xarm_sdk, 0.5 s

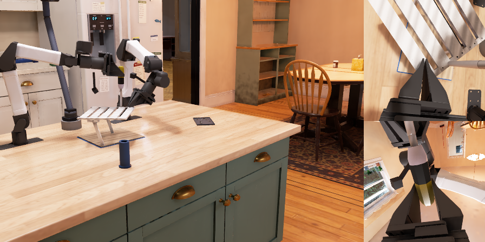R 282 116 290, 47 87 -13, -88 47 0, 27. L 335 117 154, -10 -62 -78, -100 6 8, 3. Camera 1772 -1031 548, -67 70 -25, 72 69 0
right.set_servo_cartesian([281.9, 115.9, 290.2, 177.9, 82.6, -120.3])
right.set_gripper_position(312)
left.set_servo_cartesian([334.8, 116.8, 153.9, 174.0, -38.3, -89.5])
left.set_gripper_position(34)

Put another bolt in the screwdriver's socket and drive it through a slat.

right.set_servo_cartesian([282.5, 116.9, 286.8, 177.6, 82.2, -120.6])
right.set_gripper_position(198)
left.set_servo_cartesian([334.8, 116.8, 153.8, 174.0, -38.3, -89.5])
